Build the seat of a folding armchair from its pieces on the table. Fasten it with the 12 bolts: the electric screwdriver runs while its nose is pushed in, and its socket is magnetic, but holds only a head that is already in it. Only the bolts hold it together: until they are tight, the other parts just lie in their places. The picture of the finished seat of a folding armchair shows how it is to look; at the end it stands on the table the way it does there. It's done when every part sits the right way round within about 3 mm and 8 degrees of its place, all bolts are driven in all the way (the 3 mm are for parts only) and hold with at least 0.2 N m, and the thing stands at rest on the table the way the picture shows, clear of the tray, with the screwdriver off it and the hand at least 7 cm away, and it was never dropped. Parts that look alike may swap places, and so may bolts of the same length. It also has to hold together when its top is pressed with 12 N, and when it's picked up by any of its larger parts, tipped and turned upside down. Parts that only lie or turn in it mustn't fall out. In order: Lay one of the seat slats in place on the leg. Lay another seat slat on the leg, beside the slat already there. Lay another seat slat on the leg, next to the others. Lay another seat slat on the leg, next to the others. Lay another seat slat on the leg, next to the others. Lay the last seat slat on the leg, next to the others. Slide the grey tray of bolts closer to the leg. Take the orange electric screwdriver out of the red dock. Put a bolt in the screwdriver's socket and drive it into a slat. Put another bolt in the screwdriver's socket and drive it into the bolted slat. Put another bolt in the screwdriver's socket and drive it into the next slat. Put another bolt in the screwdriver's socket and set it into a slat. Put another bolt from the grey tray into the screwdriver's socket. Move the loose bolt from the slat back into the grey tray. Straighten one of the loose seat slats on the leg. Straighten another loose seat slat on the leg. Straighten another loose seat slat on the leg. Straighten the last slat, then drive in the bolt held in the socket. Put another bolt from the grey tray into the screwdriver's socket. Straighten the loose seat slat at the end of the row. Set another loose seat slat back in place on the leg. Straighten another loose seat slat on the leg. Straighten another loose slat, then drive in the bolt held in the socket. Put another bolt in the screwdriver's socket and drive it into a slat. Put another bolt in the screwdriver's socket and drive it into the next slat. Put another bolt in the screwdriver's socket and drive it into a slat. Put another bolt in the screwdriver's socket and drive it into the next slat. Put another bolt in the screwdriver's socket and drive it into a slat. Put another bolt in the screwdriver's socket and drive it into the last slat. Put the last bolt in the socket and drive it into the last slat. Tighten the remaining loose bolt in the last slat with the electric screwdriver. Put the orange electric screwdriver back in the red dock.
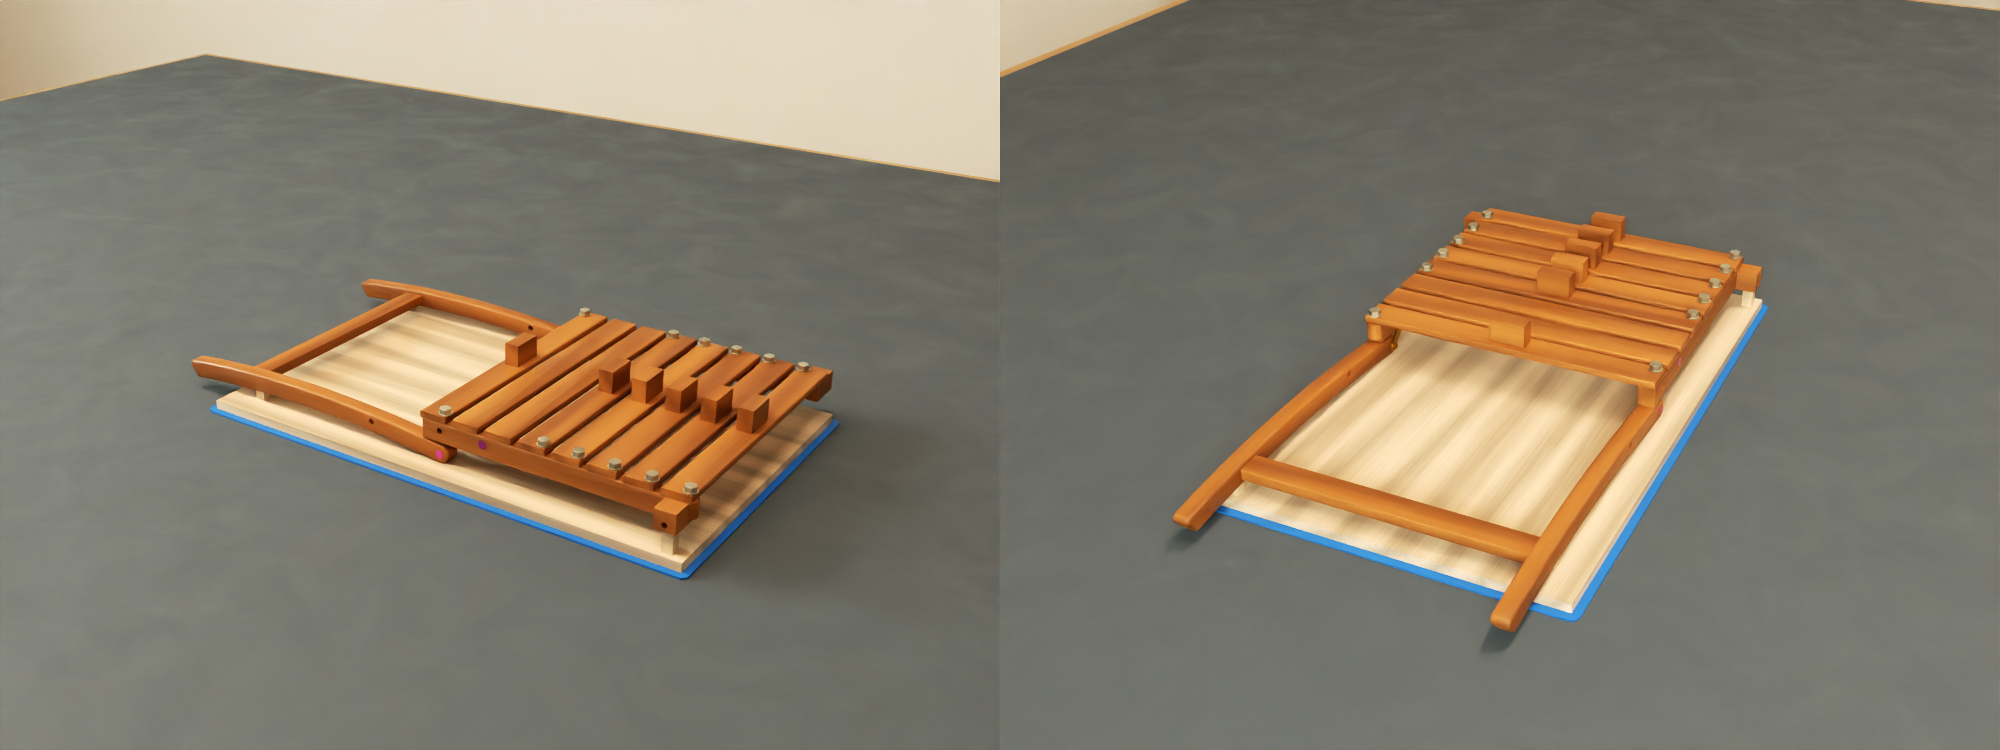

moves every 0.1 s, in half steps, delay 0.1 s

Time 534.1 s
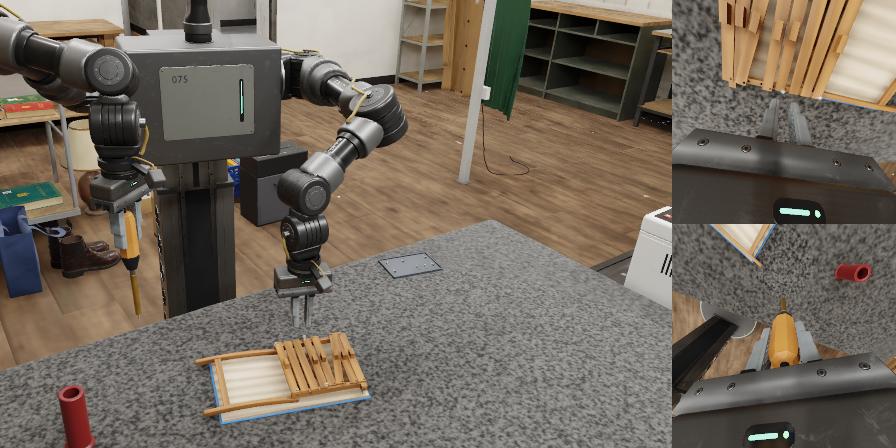C527 R414632497500600500466500406031e356546509 L492688520500600500404500472014e526586559

hold
hold
hold
hold
hold
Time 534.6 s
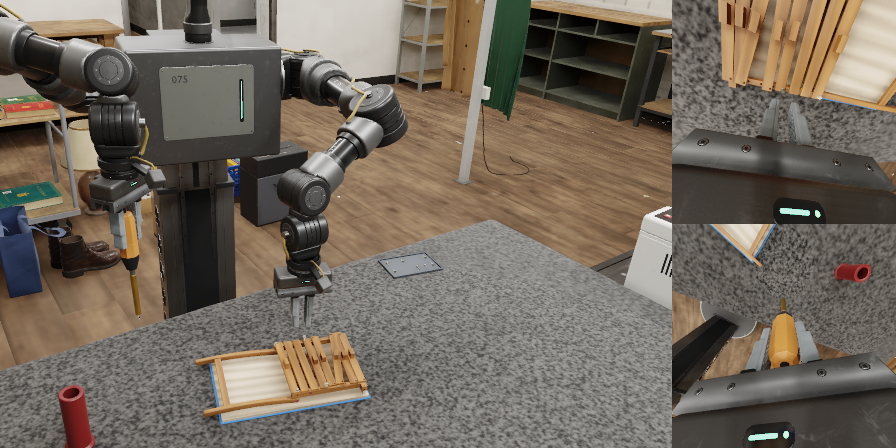C527 R414632497500600500466500406031e356546509 L492688520500600500404500472014e526586559

hold
hold
hold
hold
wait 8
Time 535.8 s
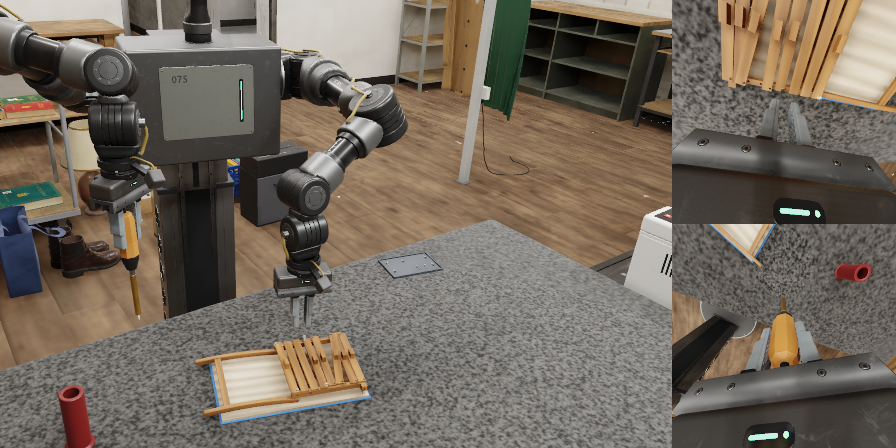C527 R414632497500600500466500406031e356546509 L492688520500600500404500472014e526586559

hold
hold
hold
hold
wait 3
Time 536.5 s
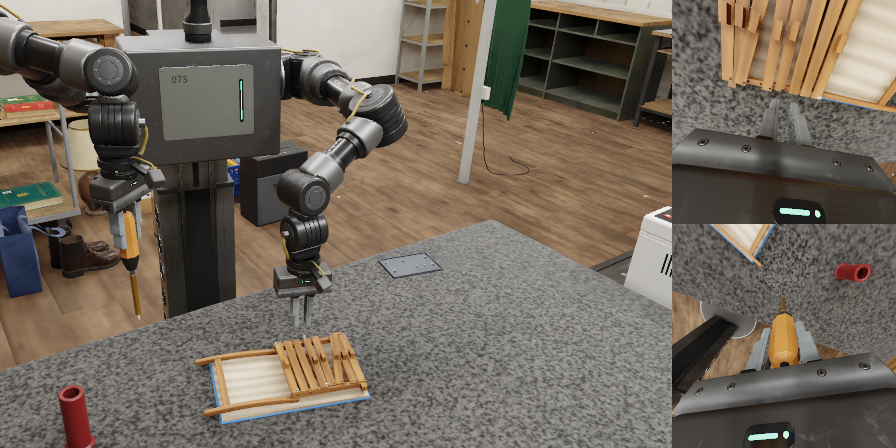C527 R414632497500600500466500406031e356546509 L492688520500600500404500472014e526586559

hold
hold
hold
hold
hold
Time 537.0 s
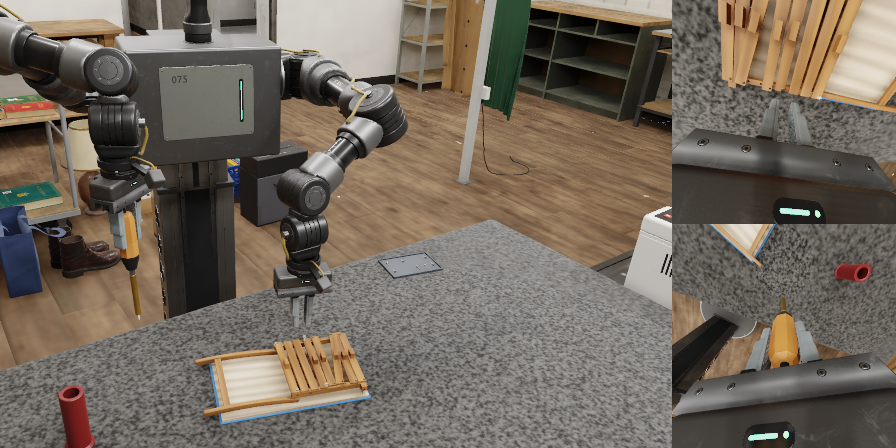C527 R414632497500600500466500406031e356546509 L492688520500600500404500472014e526586559

hold
hold
hold
hold
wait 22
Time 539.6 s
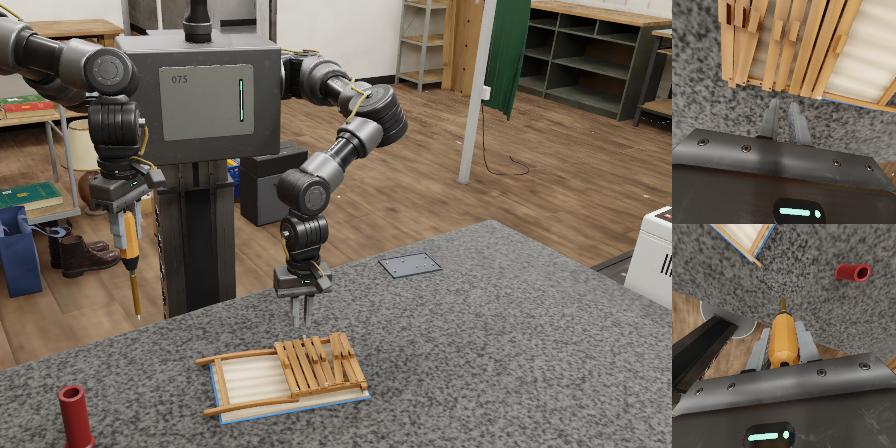C527 R414632497500600500466500406031e356546509 L492688520500600500404500472014e526586559

hold
L502502496
L507508489
L509514487
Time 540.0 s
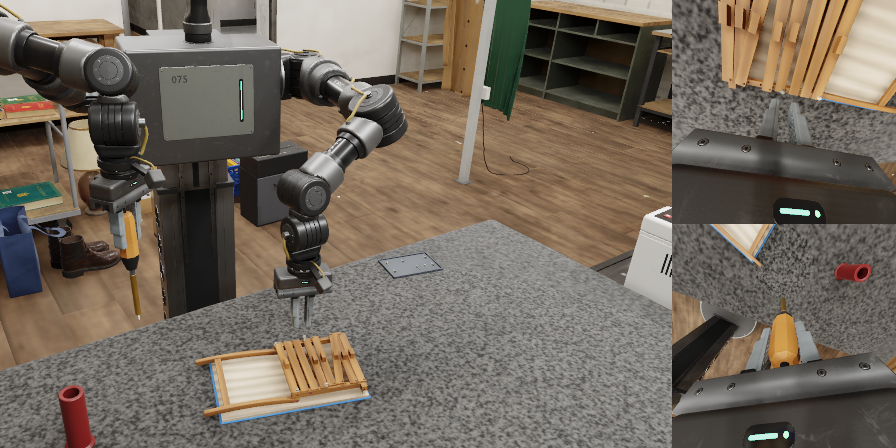C527 R414632497500600499466500406031e356546509 L492688519500600500404500472014e526586559

L509518489
L505518494
L500516496
L498514500
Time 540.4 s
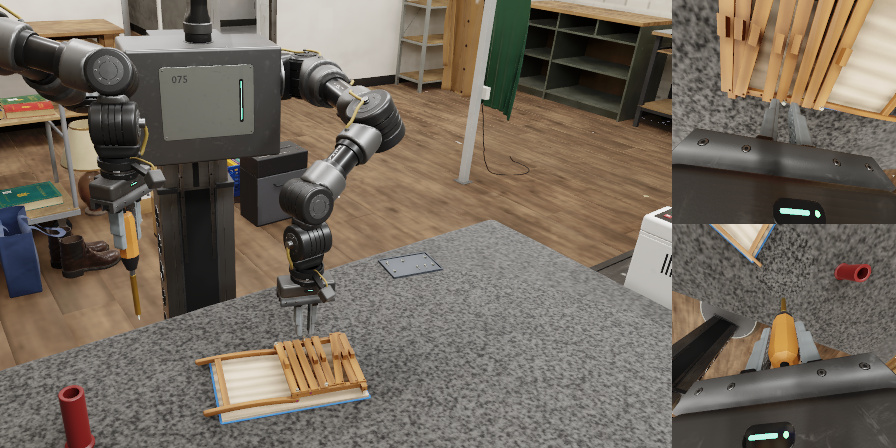C527 R414632497500600500466500406031e356546509 L493692517500600500404500472014e525589558

L500512500
L502510500
hold
hold
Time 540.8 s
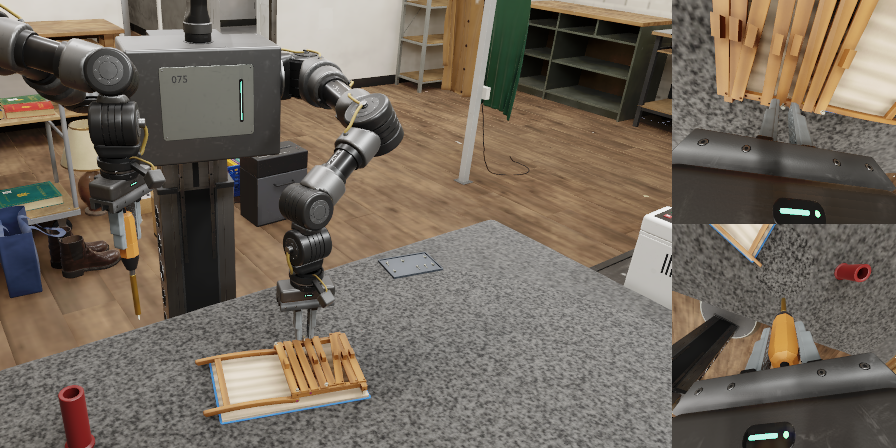C527 R414632497500600500466500406031e356546509 L493694517500600500404500472014e524591558

hold
L500500502500500500495
hold
hold
L500498500500500500497
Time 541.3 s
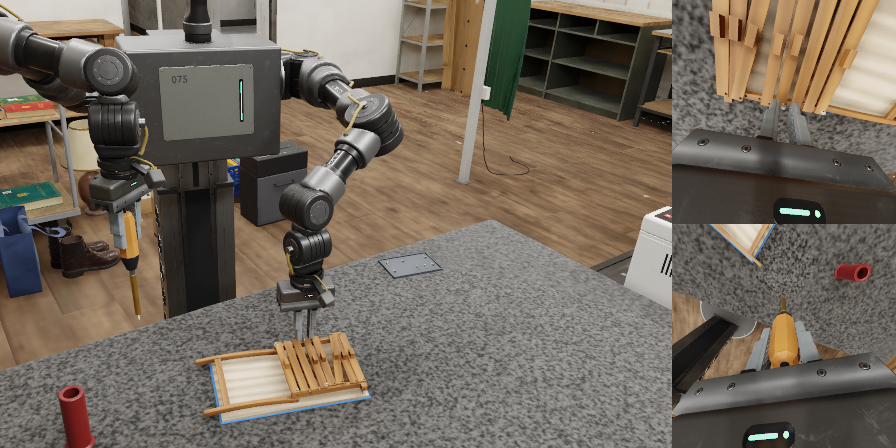C527 R414632497500600500466500406031e356546509 L493695517500600500404500472009e524591558

hold
L500498500500500500497
hold
hold
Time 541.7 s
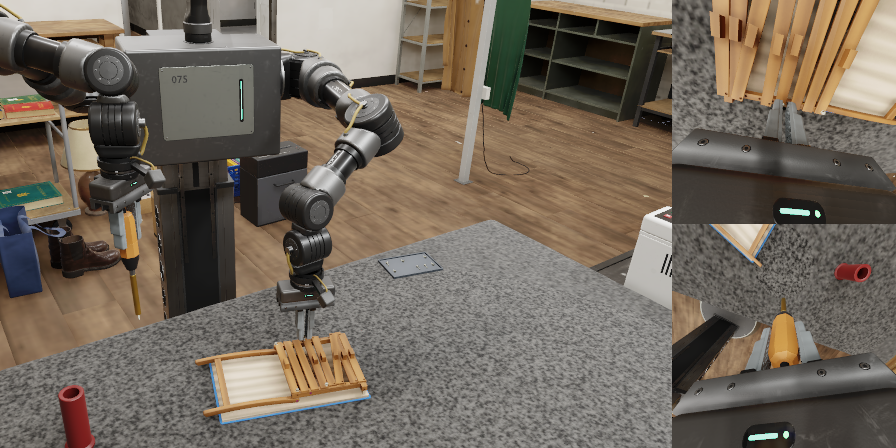C527 R414632497500600500466500406031e356546509 L493694517500600500404500472006e524591558

hold
hold
hold
hold
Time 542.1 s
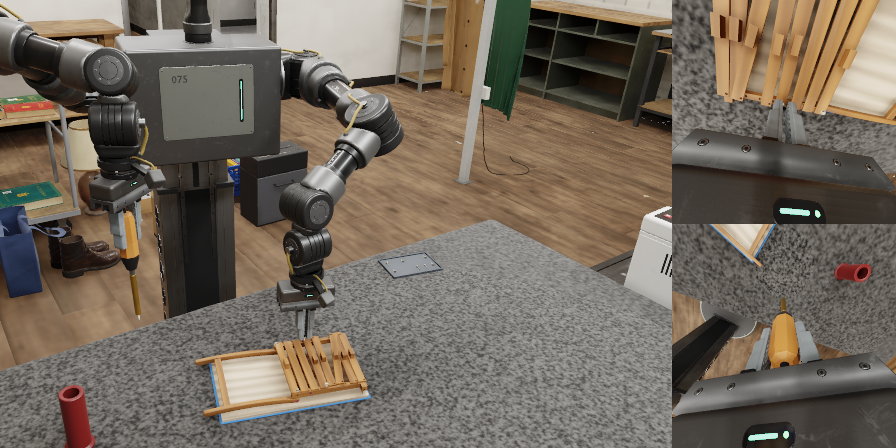C527 R414632497500600500466500406031e356546509 L493694517500600500404500472006e524591558

hold
hold
hold
hold
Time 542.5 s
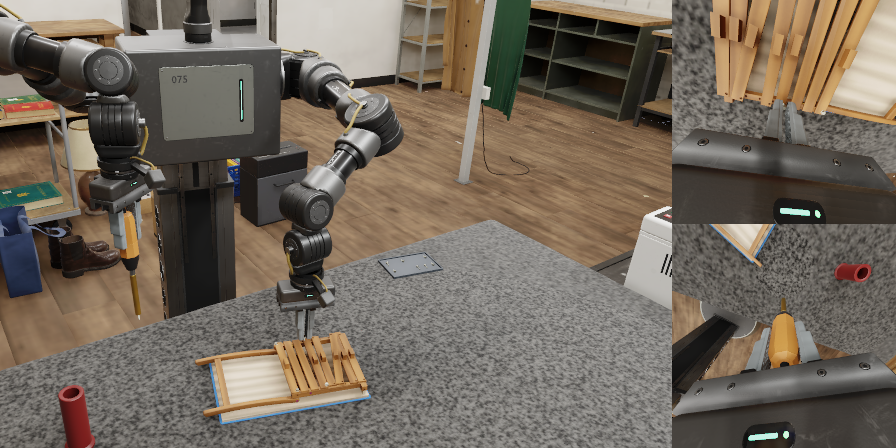C527 R414632497500600500466500406031e356546509 L493694517500600500404500472006e524591558

hold
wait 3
L498498500
L496498500
hold
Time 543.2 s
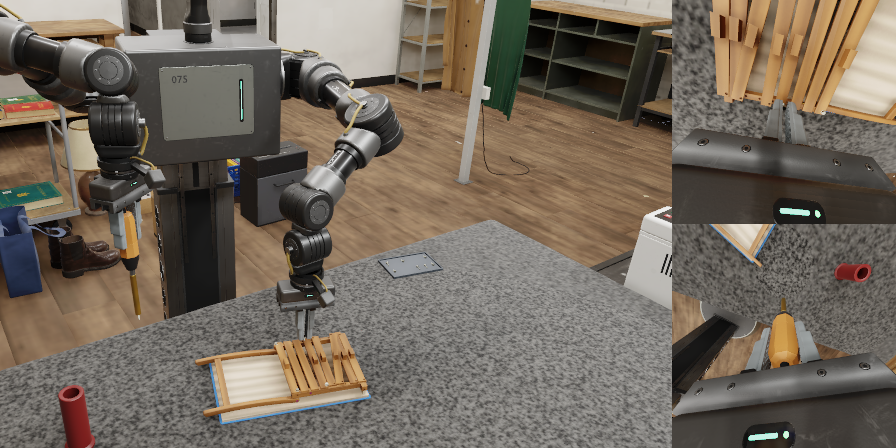C527 R414632497500600500466500406031e356546509 L493694517500600500404500472006e524591558

L498500502
L498500502
L498498500
hold
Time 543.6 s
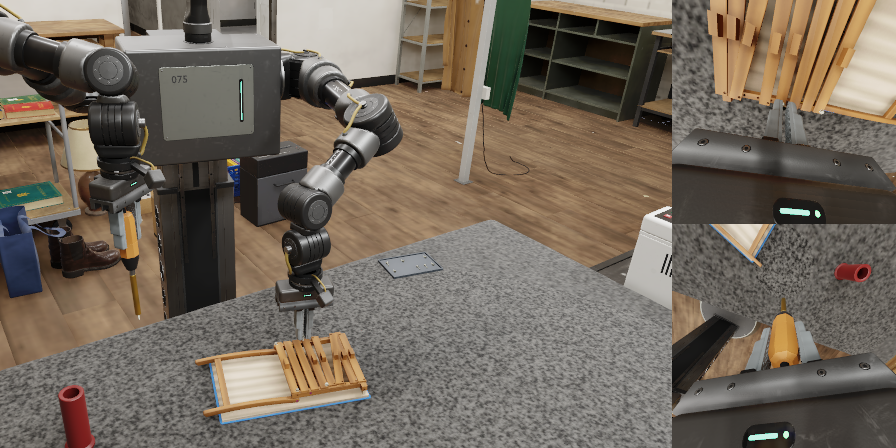C527 R414632497500600500466500406031e356546509 L493694517500600500404500472006e524591558

L498496500
L498496502
L500496502
L502496500
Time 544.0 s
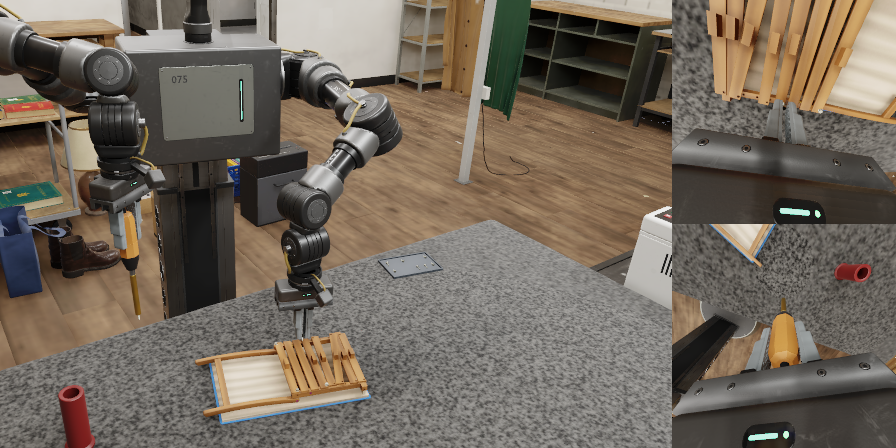C527 R414632497500600500466500406031e356546509 L492694517500600500404500472006e524590558

hold
L502496500
hold
hold
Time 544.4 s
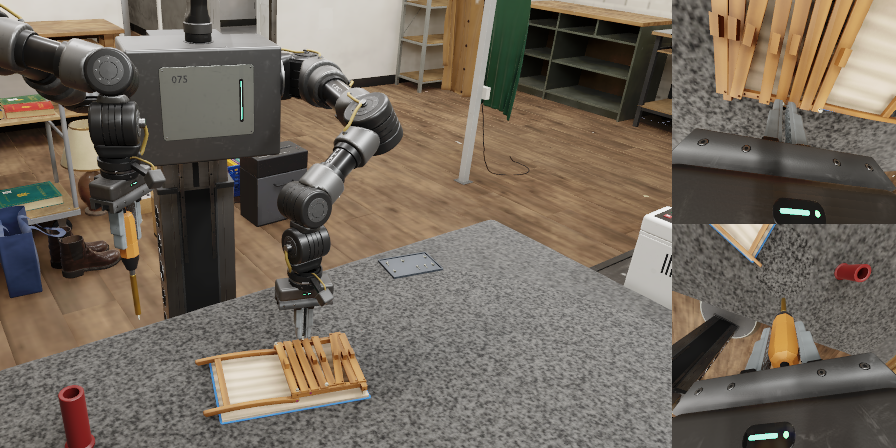C527 R414632497500600500466500406031e356546509 L493693517500600500404500472006e524590558

hold
hold
hold
hold
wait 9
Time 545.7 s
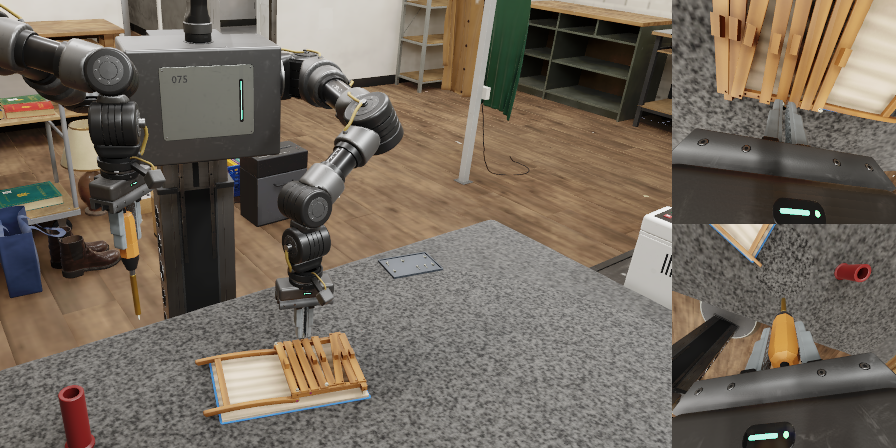C527 R414632497500600500466500406031e356546509 L493693517500600500404500472006e524590558

hold
hold
hold
hold
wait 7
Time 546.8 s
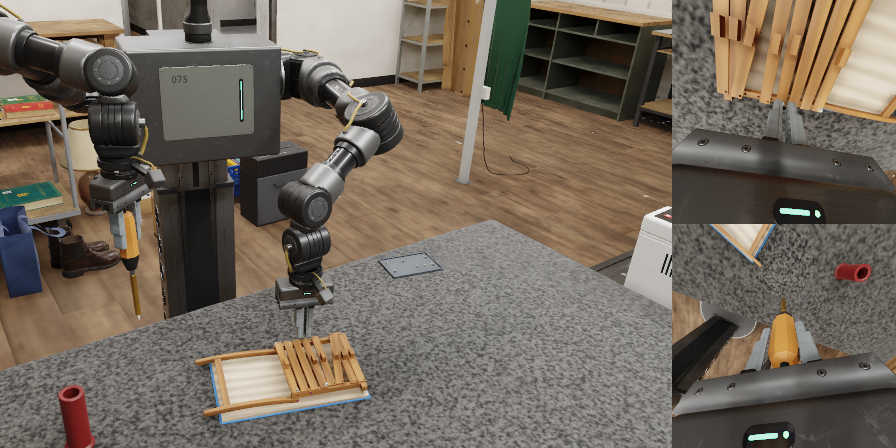C527 R414632497500600500466500406031e356546509 L493693517500600500404500472006e524590558

hold
hold
hold
hold
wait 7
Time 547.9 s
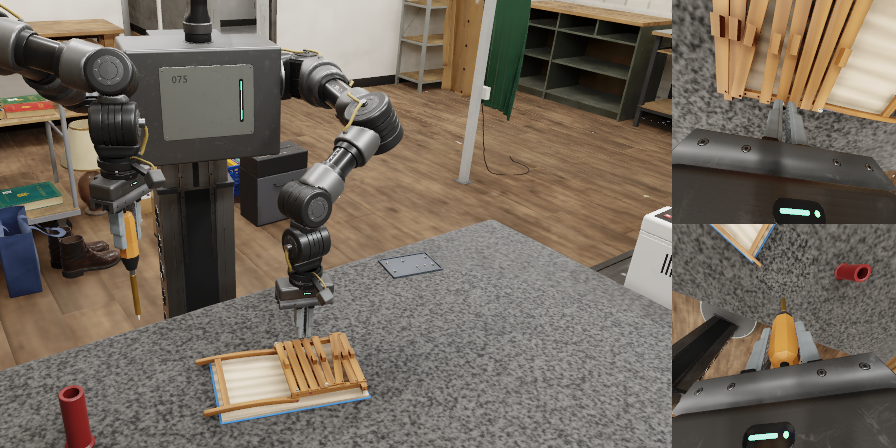C527 R414632497500600500466500406031e356546509 L493693517500600500404500472006e524590558

hold
hold
hold
hold
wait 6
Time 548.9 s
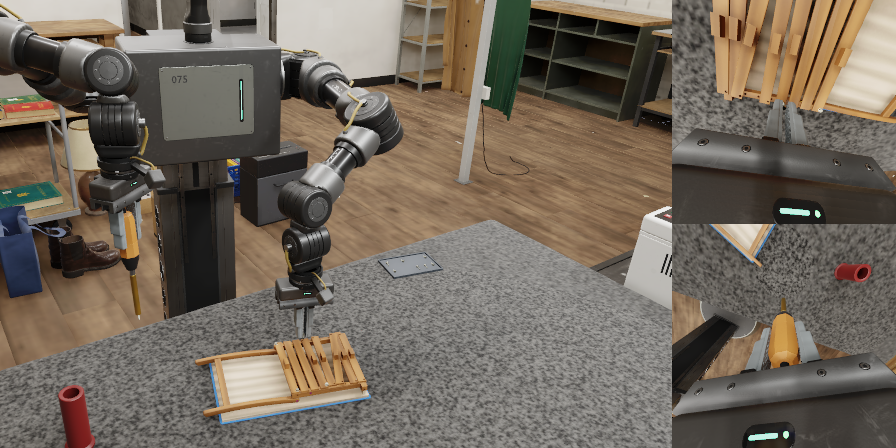C527 R414632497500600500466500406031e356546509 L493693517500600500404500472006e524590558

hold
hold
hold
hold
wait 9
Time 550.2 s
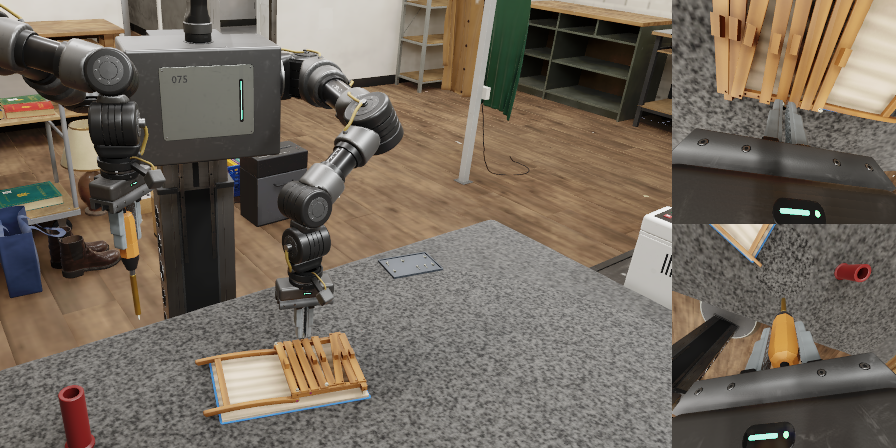C527 R414632497500600500466500406031e356546509 L493693517500600500404500472006e524590558

hold
hold
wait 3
L500498500
L500496500
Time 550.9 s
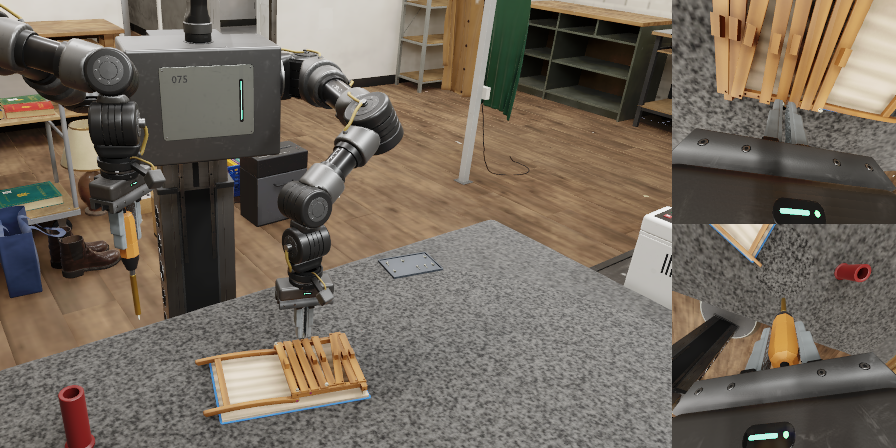C527 R414632497500600500466500406031e356546509 L493693517500600500404500472006e524590558

L500494500
L498492500
L498492500
L500492500
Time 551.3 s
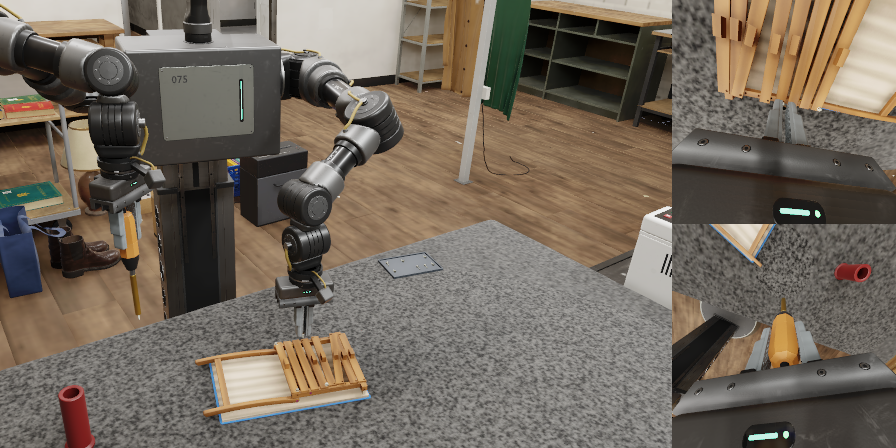C527 R414632497500600500466500406031e356546509 L493692516500600500404500472006e524589558

L500494500
hold
hold
hold
hold
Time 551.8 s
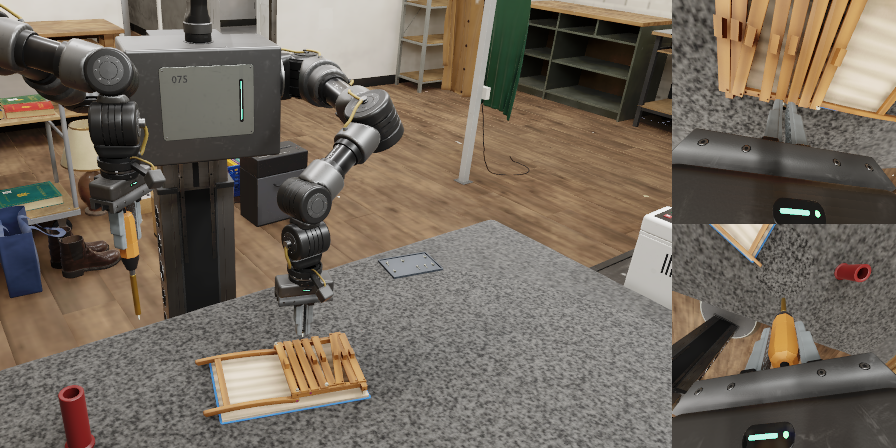C527 R414632497500600500466500406031e356546509 L492691516500600500404500472006e524589558

hold
hold
hold
hold
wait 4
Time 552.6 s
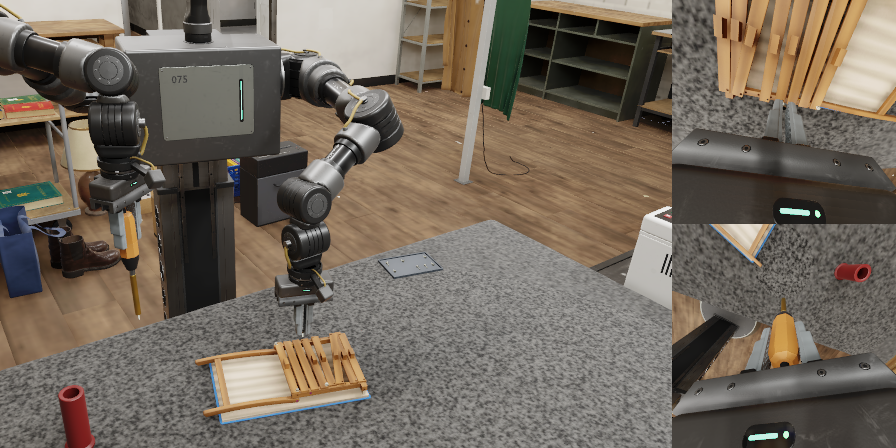C527 R414632497500600500466500406031e356546509 L493691516500600500404500472006e524589558

hold
hold
hold
hold
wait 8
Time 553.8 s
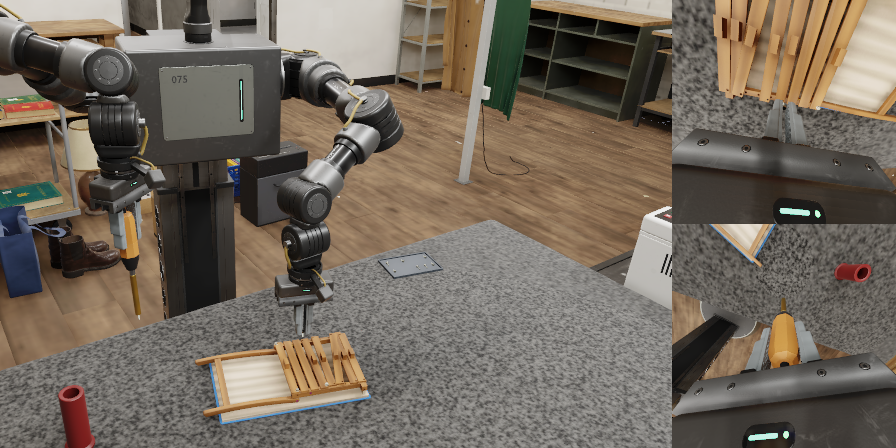C527 R414632497500600500466500406031e356546509 L493691516500600500404500472006e524589558

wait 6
L502496502
L503484506
L509470513500498500500
L518454524500494500500
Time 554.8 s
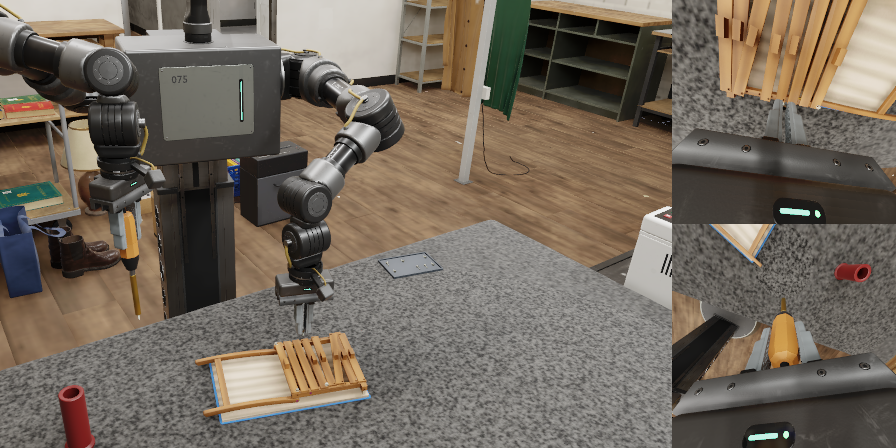C527 R414632497500600500466500406031e356546509 L493690517500600500404500472006e525588558

L528450537500492500500
L543464557500488500500
L555486576500486500500
L560502584500484500500e579492554
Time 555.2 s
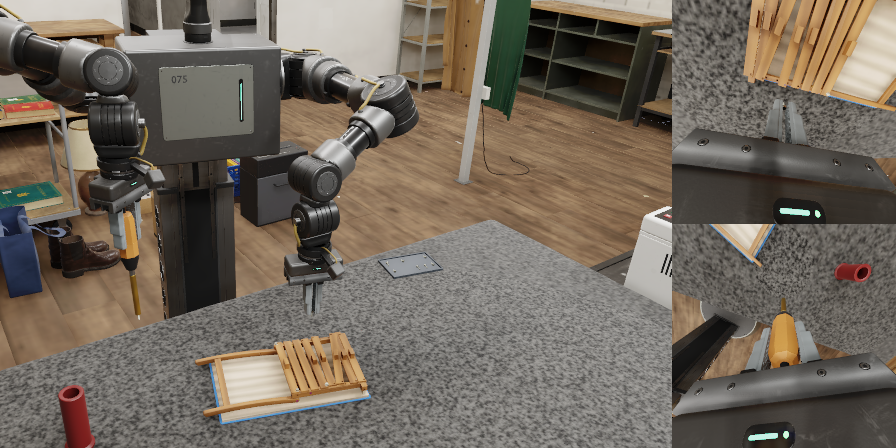C527 R414632497500600500466500406031e356546509 L500681526500600500406500466006e538581566

L562510587500482500500
L561514591502482500500
L563514591502482500500
L563516593502482500500
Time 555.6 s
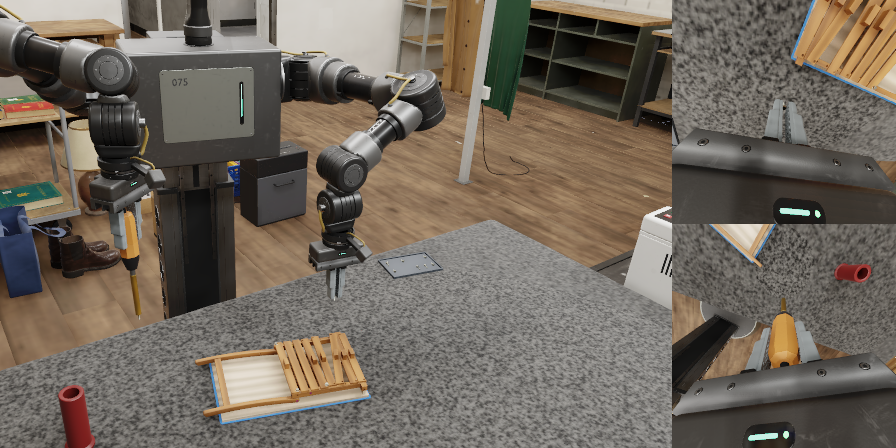C527 R414632497500600499466500406031e356546509 L512683543500600500411500455006e553582578

L561516593500482500500e567506575
L561514591500482500500
L559510590500482500500
L559510588502482500500
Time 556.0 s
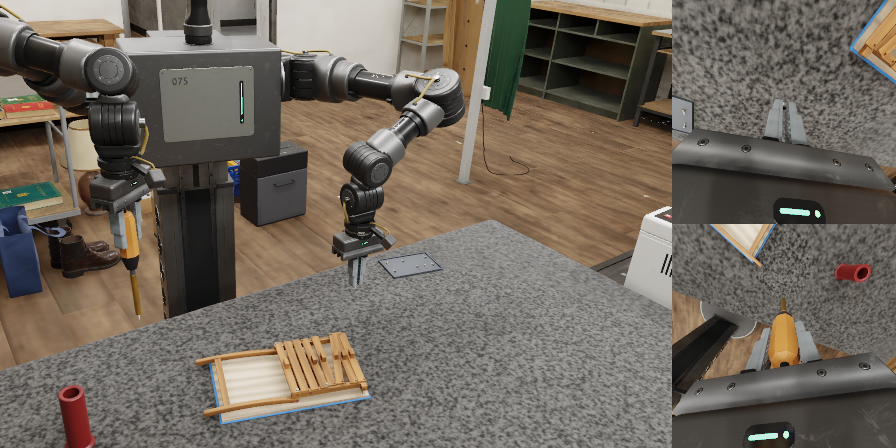C527 R414632497500600500466500406031e356546509 L523686559500600499416500445006e563583590

L558512586502482500500e554520600
Re500496498 L561510591500482500500
L563508593500482500500e546518621
Re503492494 L561506591500484500500
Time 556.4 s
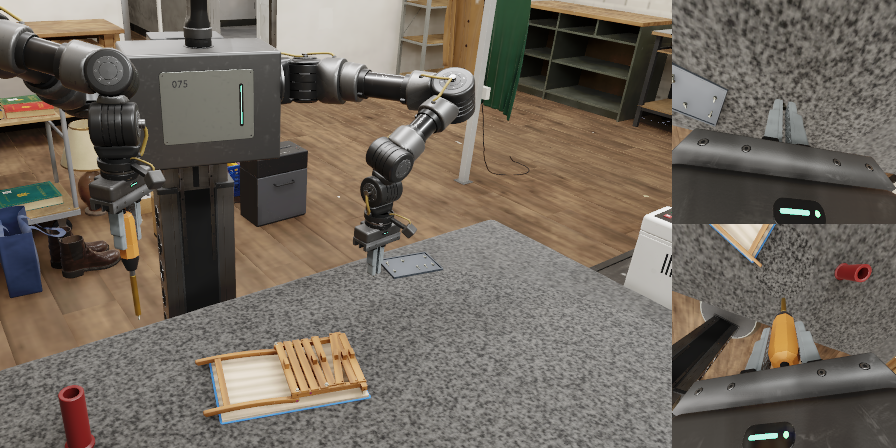C527 R414631497500600500466500406031e356546509 L536688579500600500425500434006e576586616

L559516592502482500500e529528630
Re500494496 L561514589500482500500
L567520595500482498500
L563518593496484496500
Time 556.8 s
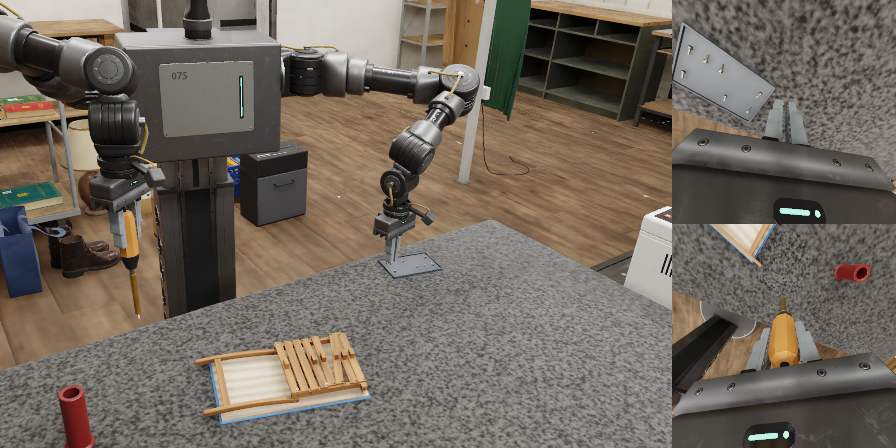C527 R414631497500600499466499406031e356545508 L547690595499600500433500426006e580590636

L558512584493484489500
L553516572484488478500
L547516553473492465500
L539512534468498459500
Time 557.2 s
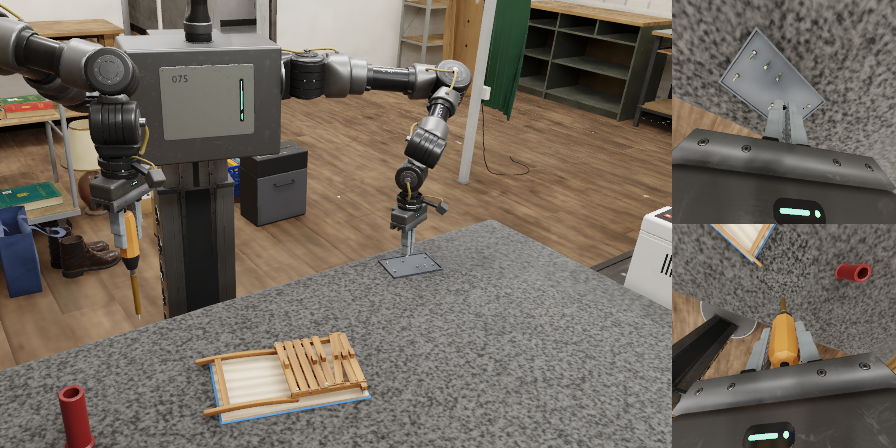C527 R414632497500600500466500406031e356546508 L560694613510599492441500419006e578593667

L530506521470500459500
L519512512479500470500
L511520507490498483500
L506520501
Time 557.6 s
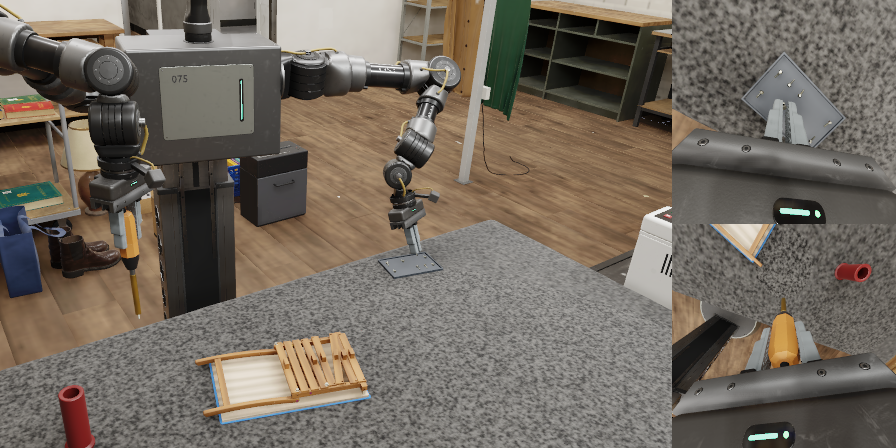C527 R414632497500600499466500406031e356546508 L565696618532592477442500419006e575593677

L502516498
L500512498
L498508500
L498504500
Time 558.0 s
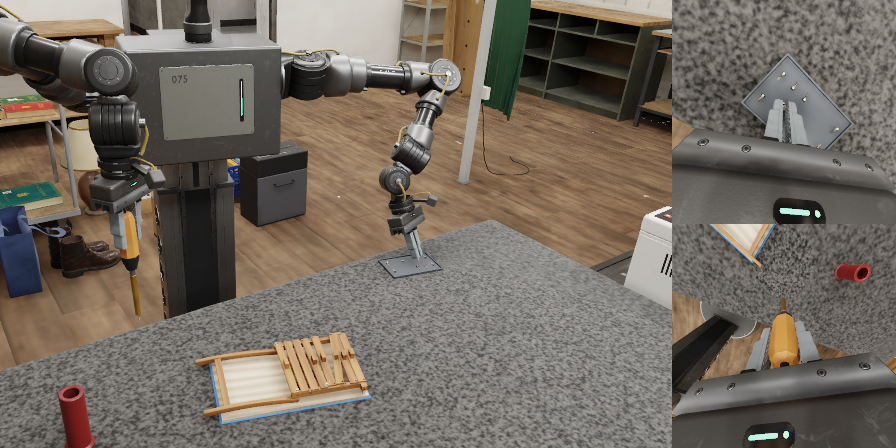C527 R414632497500600500466500406031e356546508 L566700618535591476442501418006e575594675

L500502500498500500500
hold
L500500500
hold
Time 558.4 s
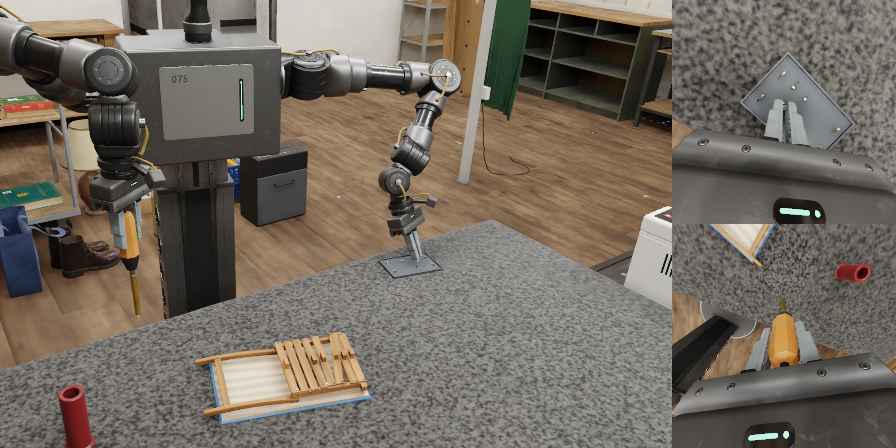C527 R414632497500600500466500406031e356546508 L566701618535590475442500418006e575594675

hold
L500500500500500500510
hold
hold
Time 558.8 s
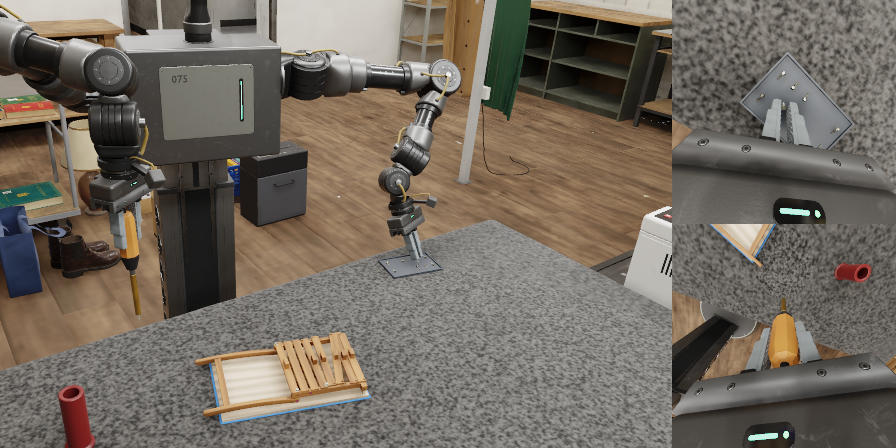C527 R414632497500600499466500406031e356546508 L566701618535590475442500418016e575594675

hold
L498496500502500504500
L496492500505500509500
L494482499510502517500
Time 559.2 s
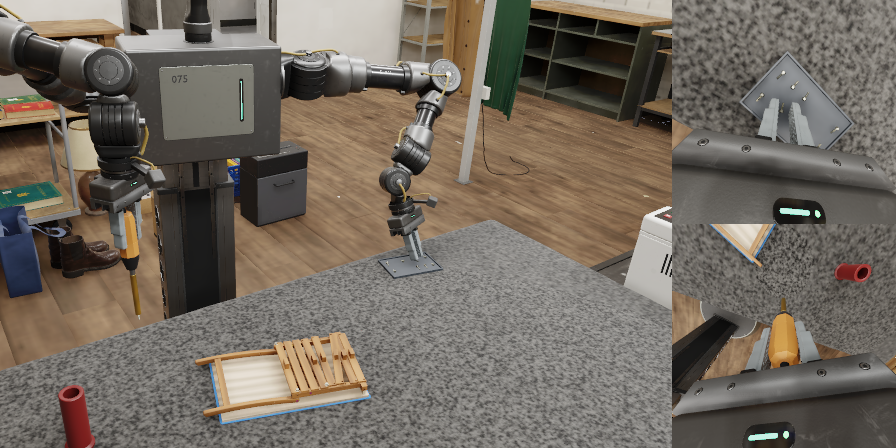C527 R414632497500600499466500406031e356546508 L566700618533591476442500418016e575594675

L492472503519502526500
L493462505527500535500
L493460509530498537500
L493464509527498533500
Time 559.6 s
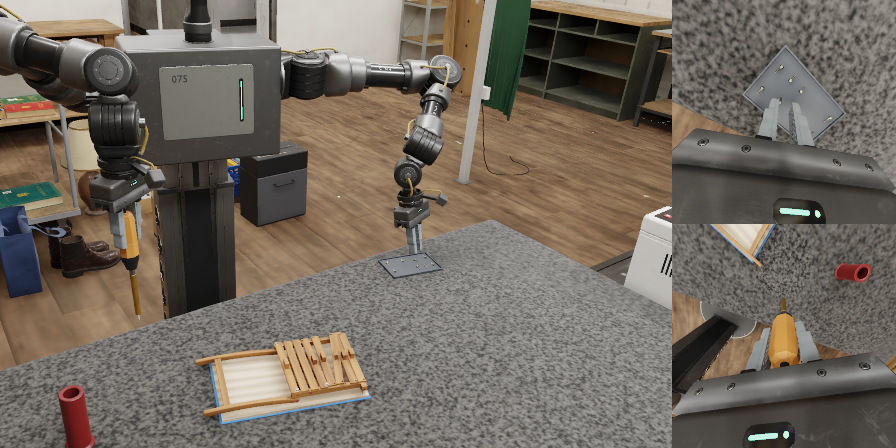C527 R414632497500600499466500406031e356546508 L564693618512599491442499419016e576592673

L495476506520500524500
L498486504511500513500
L500494502505500507500
hold
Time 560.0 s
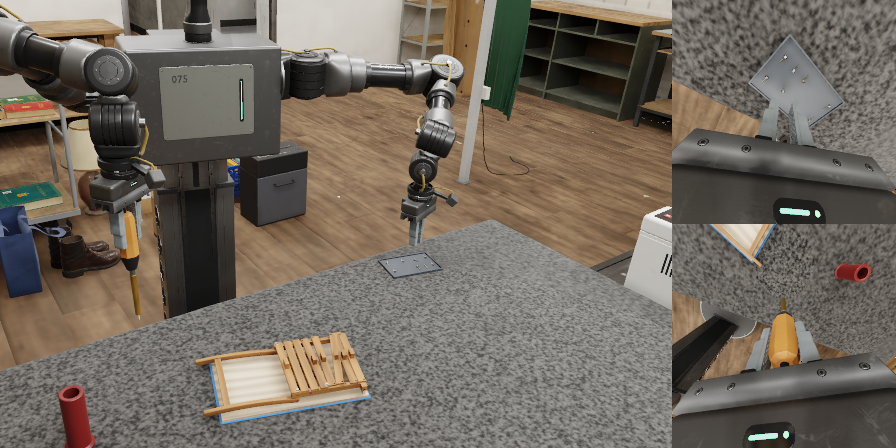C527 R414632497500600500466500406031e356546508 L563690619500600499442500419016e577591671

hold
hold
hold
hold
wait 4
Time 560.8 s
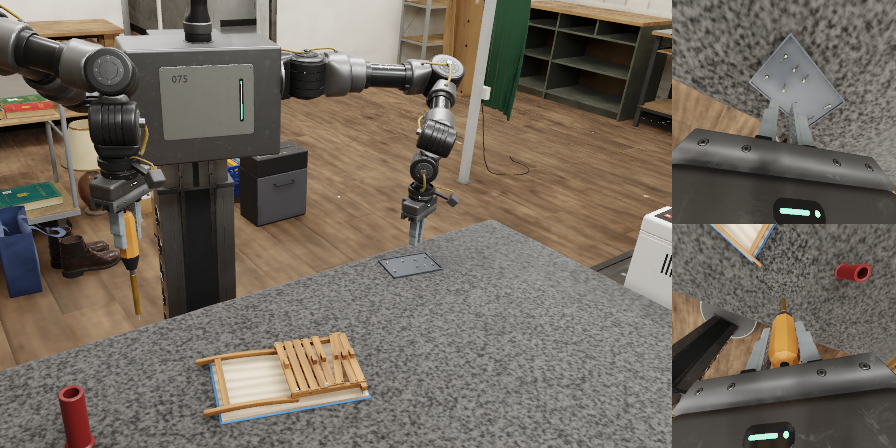C527 R414632497500600499466500406031e356546508 L563690619500600500442500419016e577591671

hold
hold
hold
hold
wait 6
